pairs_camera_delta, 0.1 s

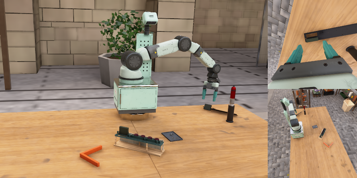R 543 70 2131, -13 98 13, 79 18 -58, 71. Camera 693, 3 -96 -26

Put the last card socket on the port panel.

position x=-1 y=+6 z=+0 grip=-6
